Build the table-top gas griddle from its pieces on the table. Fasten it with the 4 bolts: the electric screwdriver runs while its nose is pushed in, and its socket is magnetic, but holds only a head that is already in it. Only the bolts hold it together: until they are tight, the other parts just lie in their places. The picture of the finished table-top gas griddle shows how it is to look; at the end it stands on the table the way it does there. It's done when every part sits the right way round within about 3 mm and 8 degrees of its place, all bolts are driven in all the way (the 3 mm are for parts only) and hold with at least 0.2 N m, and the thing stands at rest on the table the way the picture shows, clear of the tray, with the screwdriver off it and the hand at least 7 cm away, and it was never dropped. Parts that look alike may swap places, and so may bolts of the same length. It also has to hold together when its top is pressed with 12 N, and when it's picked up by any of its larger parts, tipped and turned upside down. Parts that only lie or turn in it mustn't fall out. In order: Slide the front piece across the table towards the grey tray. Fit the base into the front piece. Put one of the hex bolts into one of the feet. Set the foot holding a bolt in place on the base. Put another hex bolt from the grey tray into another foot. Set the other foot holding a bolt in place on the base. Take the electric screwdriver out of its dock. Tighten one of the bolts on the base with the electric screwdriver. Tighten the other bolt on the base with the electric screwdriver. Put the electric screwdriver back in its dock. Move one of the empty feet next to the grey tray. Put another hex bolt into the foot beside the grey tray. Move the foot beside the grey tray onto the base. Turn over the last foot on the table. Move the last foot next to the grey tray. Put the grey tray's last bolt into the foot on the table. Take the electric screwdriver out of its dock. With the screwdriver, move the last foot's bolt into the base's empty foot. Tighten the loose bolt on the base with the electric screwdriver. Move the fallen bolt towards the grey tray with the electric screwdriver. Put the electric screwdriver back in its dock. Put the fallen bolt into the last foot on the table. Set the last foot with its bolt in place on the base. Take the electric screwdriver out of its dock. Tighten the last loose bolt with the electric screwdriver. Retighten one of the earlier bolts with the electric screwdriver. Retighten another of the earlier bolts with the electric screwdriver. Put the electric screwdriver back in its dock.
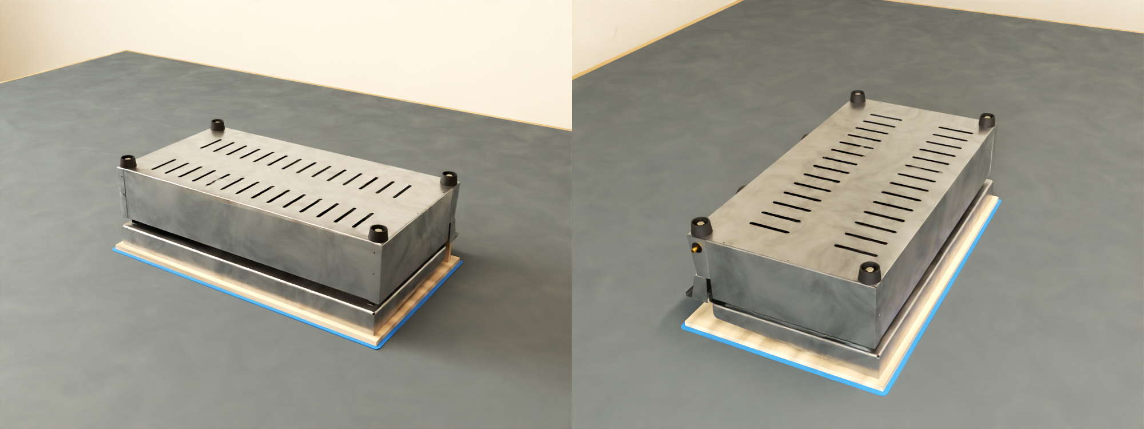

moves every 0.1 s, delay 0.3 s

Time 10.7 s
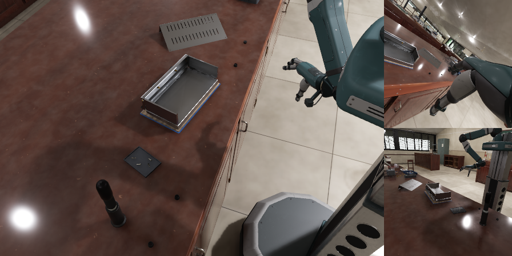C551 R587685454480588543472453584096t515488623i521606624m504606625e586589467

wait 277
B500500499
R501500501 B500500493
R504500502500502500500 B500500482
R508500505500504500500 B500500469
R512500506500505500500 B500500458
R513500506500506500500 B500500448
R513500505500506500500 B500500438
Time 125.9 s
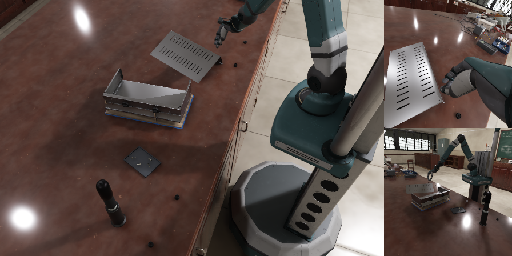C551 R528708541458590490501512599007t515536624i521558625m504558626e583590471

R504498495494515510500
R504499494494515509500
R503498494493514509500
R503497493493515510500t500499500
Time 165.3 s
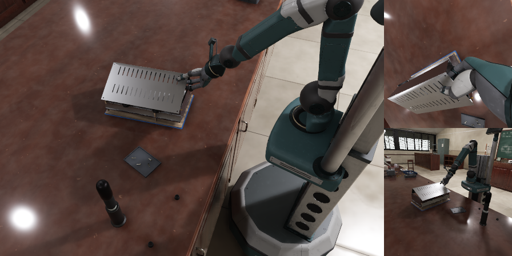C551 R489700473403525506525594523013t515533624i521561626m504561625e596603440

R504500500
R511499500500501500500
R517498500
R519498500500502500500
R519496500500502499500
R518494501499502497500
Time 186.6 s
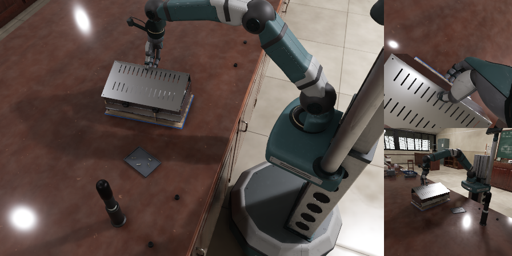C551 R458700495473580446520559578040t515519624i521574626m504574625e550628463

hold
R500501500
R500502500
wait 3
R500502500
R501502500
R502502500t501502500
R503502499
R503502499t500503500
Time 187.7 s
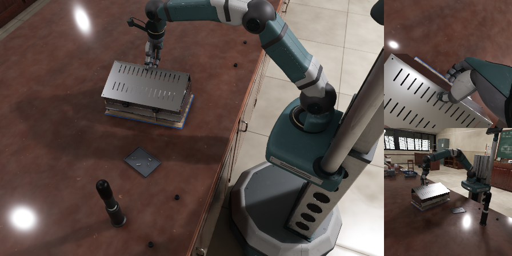C551 R458701495473580446520559578041t515518624i521574626m504574625e550628463

R503502500500500500500t499504500
hold
Rt498505500
R500501500
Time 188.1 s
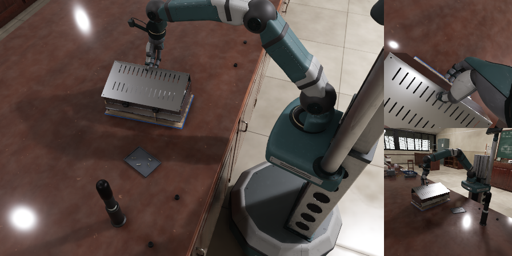C551 R459701494473580447520559578042t517517625i521574626m504574625e551627462

Rt498506500
Rt497506499
hold
hold
Rt497506499
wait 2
Rt498506499
hold
R501502501
Rt498506499
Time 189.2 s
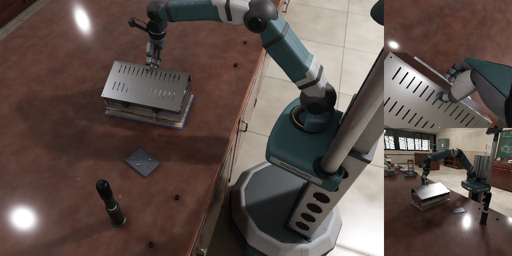C551 R459701494473580447520559578041t515519625i521574626m504574625e551627462

hold
Rt498507499
hold
R502502501
R503502500
hold
R502502500
R502503501500500500500t498507499
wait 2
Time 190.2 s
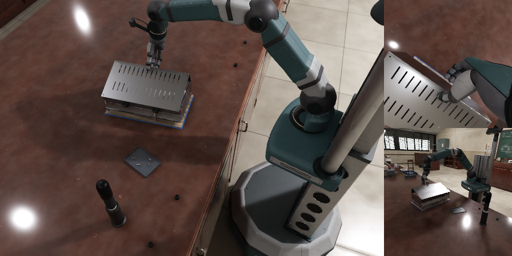C551 R459701494473580447520559578041t515519624i521574626m504574625e551626462

hold
Rt498508499
Rt498508498
hold
hold
R501502501t498509499
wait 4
Rt497509499
hold
hold
hold
R502502501
R503502500
hold
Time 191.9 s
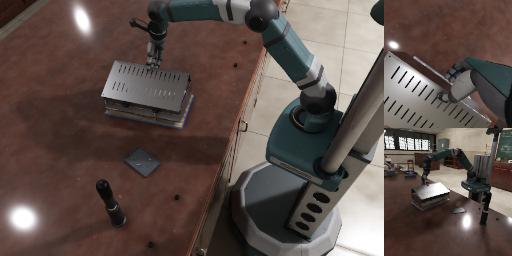C551 R460701494473580447520559578040t515519624i521574626m504574625e551626462

hold
R502503501
hold
hold
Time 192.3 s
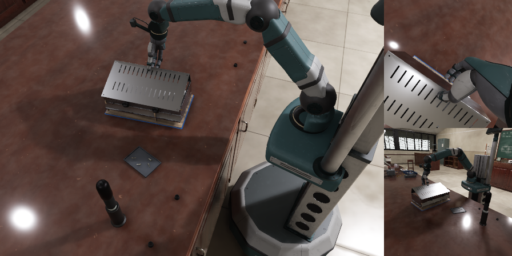C551 R460700494473580447520559578040t515520624i521574626m504574625e552626462

hold
hold
Rt498507499
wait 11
Rt498506498
hold
hold
R502502502
R503502502t498507499
R503502502
R503502502t498507500
hold
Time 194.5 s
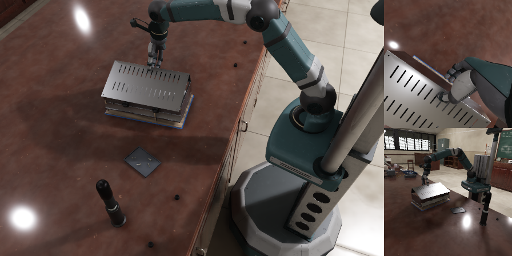C551 R461701494473580447520559578040t515519624i521574626m504574625e552625462

R502502502t499507500
hold
R502503501t499508499
hold
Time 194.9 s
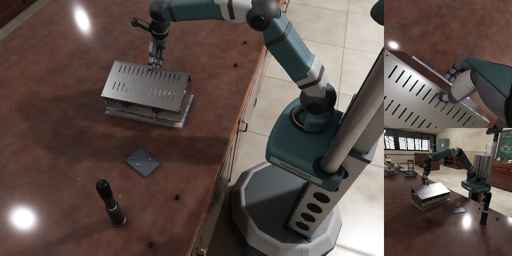C551 R461701494473580447520559578041t515518625i521574626m504574625e553625462

hold
hold
Rt498509498
hold
Rt498510498
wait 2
Rt497510499
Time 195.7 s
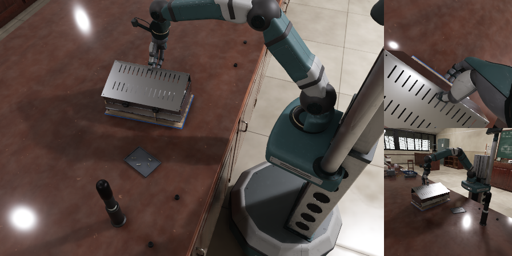C551 R461701494473580447520559578041t515519624i521574626m504574625e553625462

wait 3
Rt497510498
hold
hold
Rt497510498
hold
Rt497511498
R501502500
R500501499
R500501498
R500502498
R501502498t498508499
R501502498t498506499
R500502498
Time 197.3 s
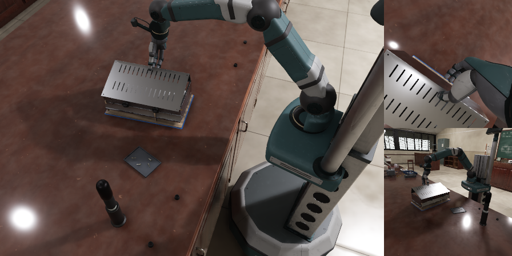C551 R461700493473580447520559578037t514522624i521574626m504574625e553625461

R500502498t498504500
Rt499503500
Rt499501500
hold
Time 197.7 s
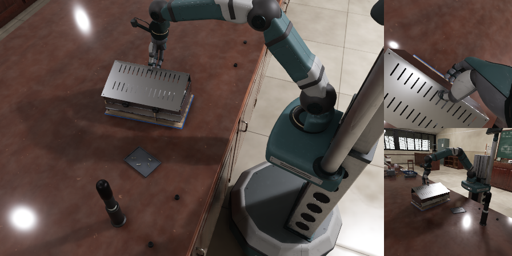C551 R461700493473580447520559578035t514524624i521574626m504574625e553625461

Rt499500500
Rt500499500
hold
R500501500t501499500
hold
Rt501499500
hold
Rt501499500
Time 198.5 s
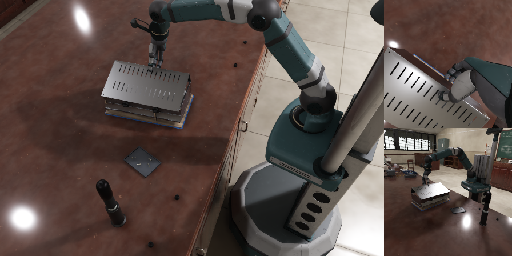C551 R461700492473580447520559578039t514520624i521574626m504574625e553625461

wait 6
R501500501
R501501501
R502502502
R502502502
R502502502
R502502502
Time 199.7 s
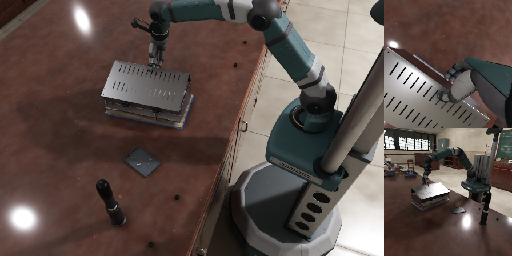C551 R462701493473580447520559578041t516518624i521574626m504574625e553624461

R502501502
Rt499504500
Rt498505500
hold
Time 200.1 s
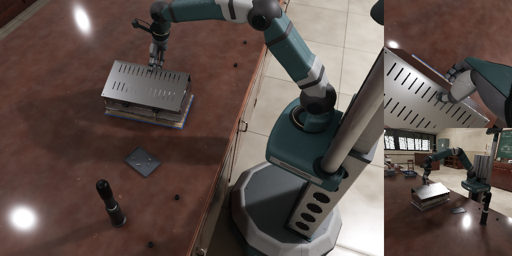C551 R462701493473580447520559578043t516516624i521574626m504574625e553624461

Rt498506500
hold
Rt498507499
hold
Rt498507499
Rt498507499
Rt498508499
hold
hold
Rt498508499
hold
Rt498509498
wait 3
R500502500t499508499
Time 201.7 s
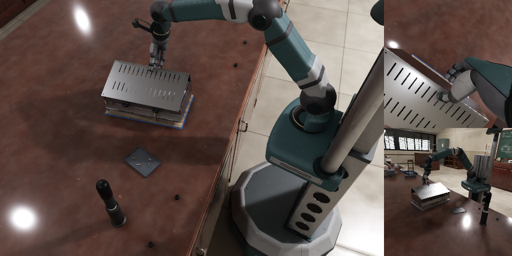C551 R462701493473580447520559578041t515519624i521574626m504574625e553624461

R500501499
R500501498
R500501498
R499501498
R499502498t499505499
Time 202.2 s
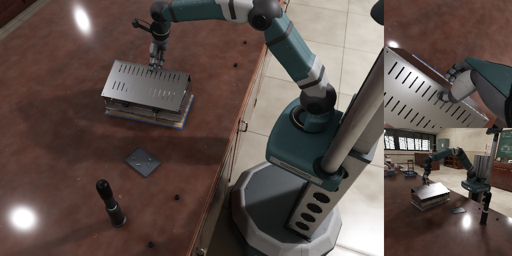C551 R462701493473580447520559578038t515522624i521574626m504574625e553624461

R499502497t499504500
Rt499502500
R500501498
Rt500501500
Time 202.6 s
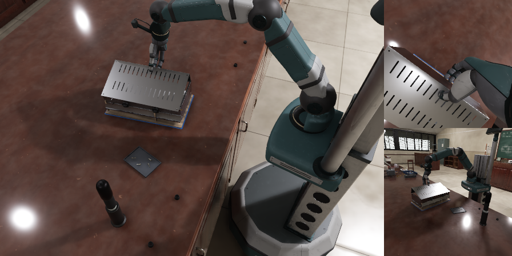C551 R462700492473580447520559578036t514524624i521574626m504574625e553624461

Rt500499500
hold
Rt500498500m501499500
hold
Rt501498501
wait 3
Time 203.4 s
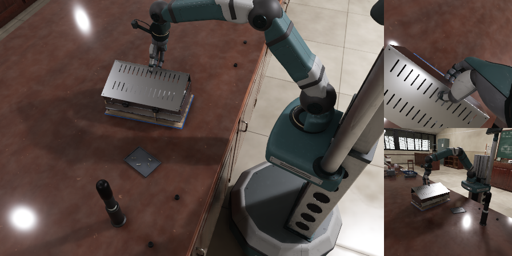C551 R462701492473580446520559578040t515520625i521574626m504574625e553624461

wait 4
Rm499499500
hold
hold
Rm500499500
R500501500
R501502501
R501502501
R501501501t500500499
R501501502
R502501502m500501500
R502501502
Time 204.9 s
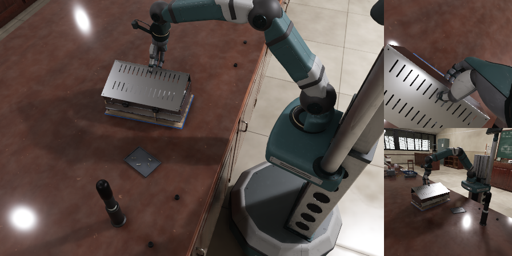C551 R462701492473580447520559578040t516519625i521574626m504574625e553624461

R502501502t499503500
hold
hold
Rt499505500
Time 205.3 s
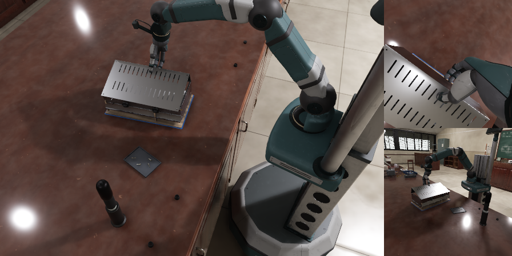C551 R462701492473580447520559578042t515517624i521574626m504574625e554624461

Rt499505499
Rt499506499
hold
Rt499506499
Rt499507499
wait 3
Rt499508500
hold
Rt499508499
hold
Rt499508499
Rt499508499
R500501500
hold
R500501499t499508499
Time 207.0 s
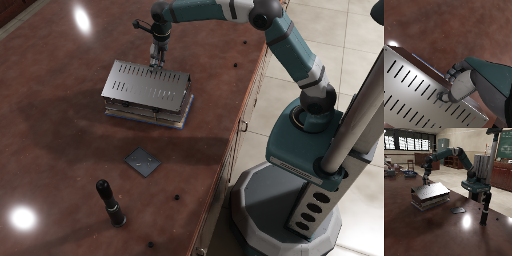C551 R463701493473580447520559578041t515519625i521574626m504574625e554624461

R500501498
R500501498
R500501498
R499502497t499505499
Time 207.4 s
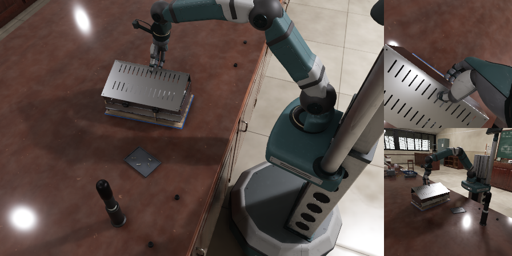C551 R462701492473580447520559578039t515521624i521574626m504574625e554623461

R499502497
Rt499503499
Rt499502499m500498500
Rt499501499
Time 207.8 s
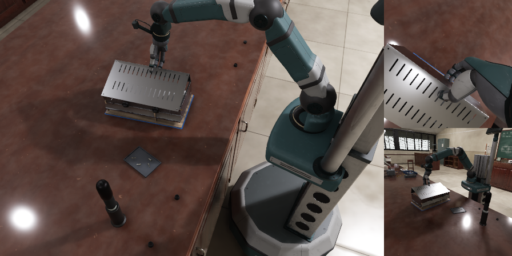C551 R462701491473580447520559578037t515523624i521574626m504575625e554623460

Rt499501500
Rt499500500m501498500
hold
Rt499500500
Rt499499501
Rm500497501
hold
hold
Rt500500499m500498500
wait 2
Rm499498500
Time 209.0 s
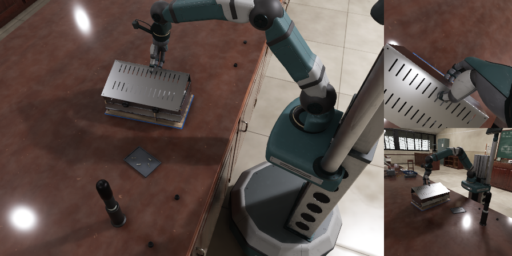C551 R462701492473580446520559578040t514520624i521574626m504574626e554623460

Rt501500501
hold
R500502498
hold
R501502499
Rm500498500
R501501500t500500499m500499499
R501501500
R501501501t499501499
R501501502
R502501502t499502500m500501501
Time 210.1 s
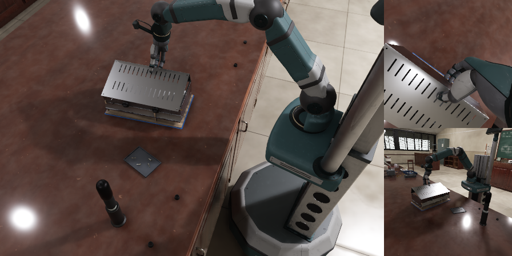C551 R463701492473580447520559578041t516518624i521574626m504573625e554623460

Rt499503500
R501500501t499504500
hold
R500501501t499505500
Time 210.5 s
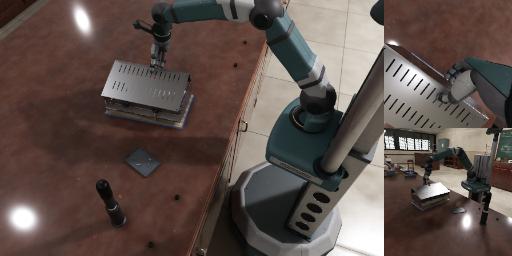C551 R463702492473580447520559578042t515517624i521574626m504574625e554623461

hold
Rt499506500
hold
Rt500507499
hold
Rt500508499
hold
hold
Rt500508499
hold
Rt500509499
hold
hold
Rt500509498
hold
Rt500510498
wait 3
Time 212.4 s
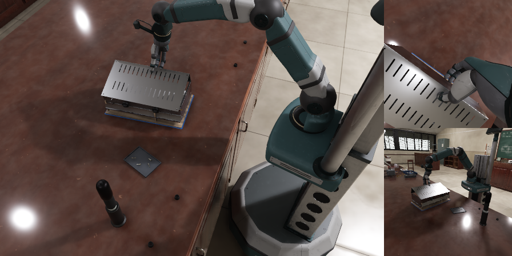C551 R463701492473580447520559578040t515519625i521574626m504574626e554623461

hold
hold
hold
Rt499510499
hold
hold
hold
Rt500511499
hold
hold
hold
Rt500510498
hold
hold
hold
hold
hold
hold
hold
hold
hold
hold
Rt500511498
hold
hold
hold
Rt501510498
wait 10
Rt500511498
hold
hold
hold
hold
hold
hold
hold
hold
hold
Rt500510499
hold
hold
hold
hold
Rt500511498
hold
hold
hold
hold
R500498502t500510498m500501500
R499491502500499500500
R497487502501495501500t500505499i500503500m500504500
R491487502503488503500t500499500
R487490501504483503500t500489501i500505500m500505500
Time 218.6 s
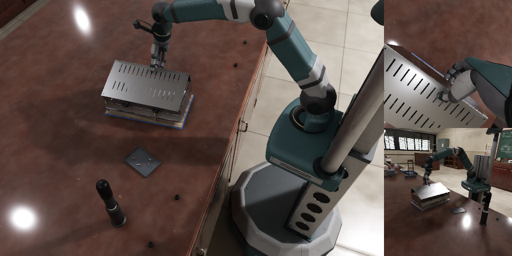C551 R463700492473580447520559578037t515522624i521574626m504574626e554623461

R485492500504482503500t500488501
R485493500505482503500t500488501i500505500m500505500
R485492499505482504500
R486493499505482503500t500493500i500506500m500505500
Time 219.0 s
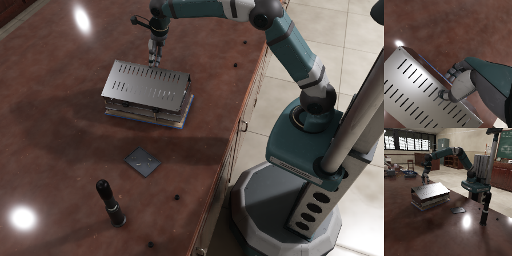C551 R459695493481582445501556583046t515518624i522579626m504580626e553625461

R486493499505482503500
R485493499506481503500t500494500i500505500m500505500
R485494499506482503500
R485495499506482503500t500494500i500505500m500505500
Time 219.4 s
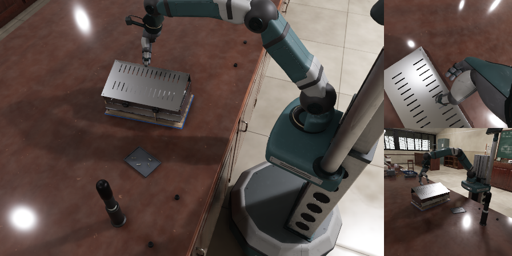C551 R453692493492585448476549584061t515509624i522585626m504585626e550627461

R486496499506482503500
R486496499507482503500t500495500i499505500m500505500
R486496499507483503500
R486497498507483502500t500495500i500505500m500505500
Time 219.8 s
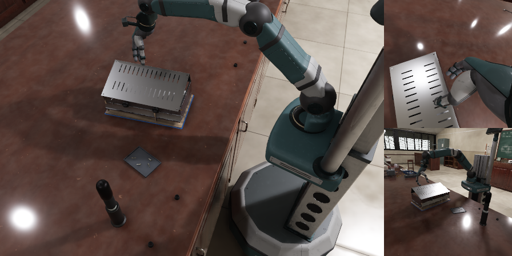C551 R448691493501589454455542579071t515504624i522590626m504590626e546631462

R486498498507482502500
R487500498508482502500t500495500i500505500m501505500
R487499498508483503500
R487499498508483503500t501495500i500504500m500506500
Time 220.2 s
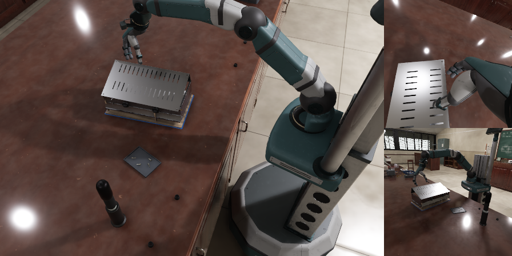C551 R443689493508593464435532569082t515498624i521596626m504595626e543635462

R487499499508483502500i500503500
R488499499508483502500t500496499i500504499m500505500
R488499499509483502500t500497499
R489502498508485502500t500497499i500503499m500503500
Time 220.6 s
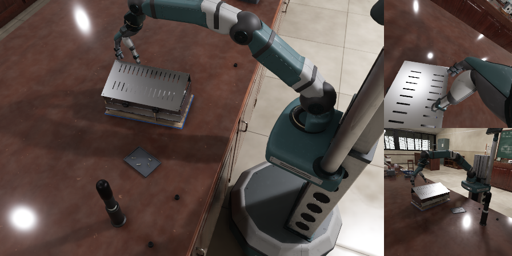C551 R437689493513597480417522551096t515492624i521602625m504602626e540638461

R493508498506489501500i500502499
R497512499504493501500
R500514499
R501512500
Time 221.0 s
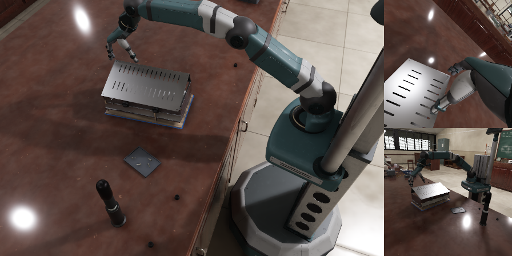C551 R433690493514599492408516536096t515489623i521605625m504605626e538641461

R501506500
hold
hold
hold
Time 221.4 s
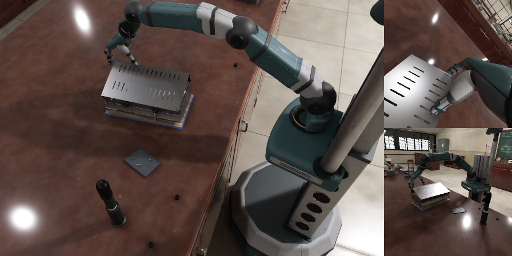C551 R433695493513599496406514532096t515488623i521602625m504606626e538640461

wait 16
R501500500
hold
R501500500
hold
R501500499
